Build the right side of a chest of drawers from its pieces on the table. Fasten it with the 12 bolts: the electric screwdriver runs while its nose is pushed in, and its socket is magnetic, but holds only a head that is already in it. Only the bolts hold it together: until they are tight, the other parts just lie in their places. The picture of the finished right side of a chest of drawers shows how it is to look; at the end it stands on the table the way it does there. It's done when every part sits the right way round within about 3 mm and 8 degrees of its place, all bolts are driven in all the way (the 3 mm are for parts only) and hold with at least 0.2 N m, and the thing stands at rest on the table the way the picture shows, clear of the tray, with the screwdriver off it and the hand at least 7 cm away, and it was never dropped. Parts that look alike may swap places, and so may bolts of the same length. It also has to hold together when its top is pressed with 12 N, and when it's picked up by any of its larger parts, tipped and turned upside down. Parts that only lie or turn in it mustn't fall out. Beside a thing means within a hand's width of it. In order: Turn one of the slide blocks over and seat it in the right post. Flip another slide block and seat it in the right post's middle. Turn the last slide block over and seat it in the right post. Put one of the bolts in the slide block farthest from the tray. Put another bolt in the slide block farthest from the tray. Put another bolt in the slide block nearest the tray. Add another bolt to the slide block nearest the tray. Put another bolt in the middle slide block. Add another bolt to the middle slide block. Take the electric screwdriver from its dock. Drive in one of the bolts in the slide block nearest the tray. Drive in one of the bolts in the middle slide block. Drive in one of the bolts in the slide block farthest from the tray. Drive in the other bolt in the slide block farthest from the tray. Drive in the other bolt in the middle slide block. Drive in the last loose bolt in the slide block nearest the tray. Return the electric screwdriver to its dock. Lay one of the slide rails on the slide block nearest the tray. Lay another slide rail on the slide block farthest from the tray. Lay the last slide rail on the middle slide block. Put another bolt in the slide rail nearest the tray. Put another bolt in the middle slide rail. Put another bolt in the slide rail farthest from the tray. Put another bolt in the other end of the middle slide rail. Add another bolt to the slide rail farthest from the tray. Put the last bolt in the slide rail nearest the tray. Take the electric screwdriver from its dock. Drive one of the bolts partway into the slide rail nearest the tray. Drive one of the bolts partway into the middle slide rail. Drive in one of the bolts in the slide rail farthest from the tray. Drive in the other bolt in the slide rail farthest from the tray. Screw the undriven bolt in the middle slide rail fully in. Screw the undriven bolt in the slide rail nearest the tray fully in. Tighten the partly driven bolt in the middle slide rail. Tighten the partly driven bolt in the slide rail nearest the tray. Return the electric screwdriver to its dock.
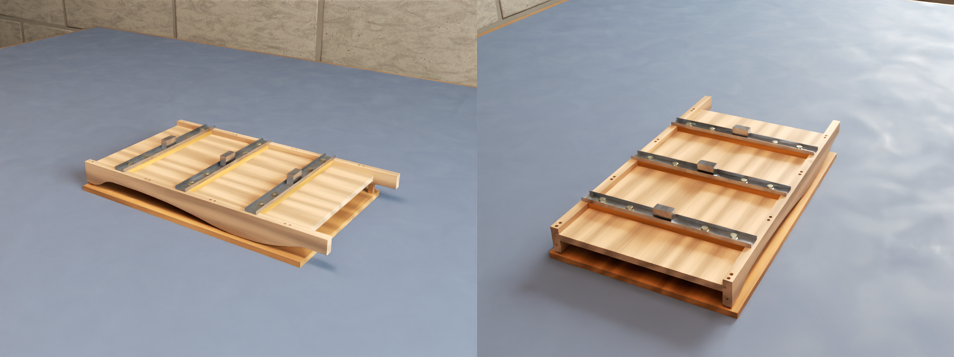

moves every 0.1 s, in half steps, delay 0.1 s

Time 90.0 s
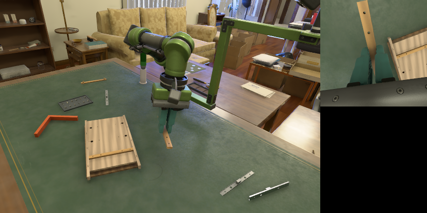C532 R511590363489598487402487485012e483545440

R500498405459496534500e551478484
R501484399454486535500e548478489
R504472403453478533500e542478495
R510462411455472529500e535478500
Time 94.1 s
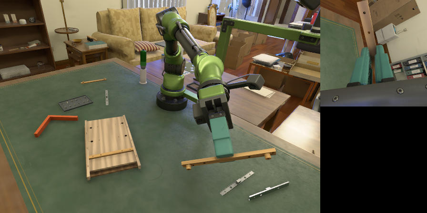C532 R537562315503531405460414470012e511529441

R513496501495490504500
hold
hold
R500500500500500500500
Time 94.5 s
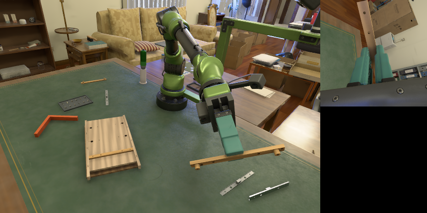C532 R540562315508529405464411470012e512528441

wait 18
R506498501500494504500e508496502
R523494504497482512500
R541492513497470521500e516488509
R547496518499464530500
R546502525501464531500
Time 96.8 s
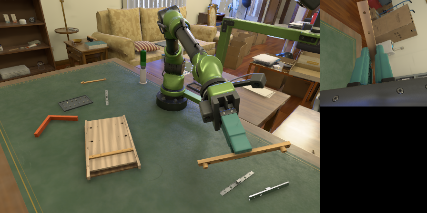C532 R544561316517528406476408468012e513527443

R534506525502470524500
R519508518504480516500
hold
R502500501
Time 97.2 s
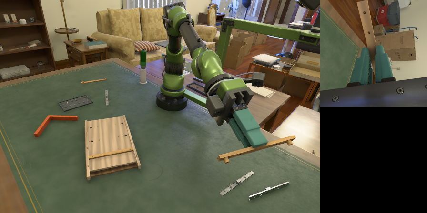C532 R552561321531534411501407464012e517524445

hold
hold
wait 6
R502502504502496501500
R507504509503492502500
